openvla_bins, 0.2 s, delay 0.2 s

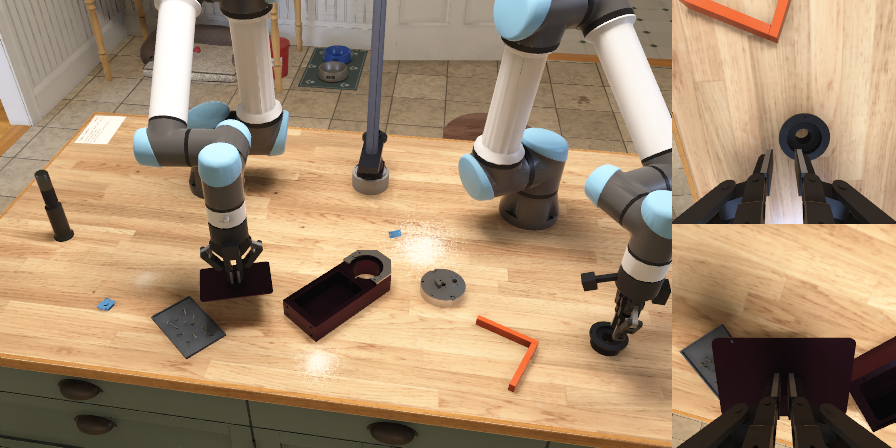R -212 100 1317, 0 77 64, 98 -11 13, 7. L 549 194 1218, 1 77 63, 24 -62 75, 24. Camera 1025, -1 -77 -64

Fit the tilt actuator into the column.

164 130 128 128 109 112 0 128 128 128 128 128 128 71
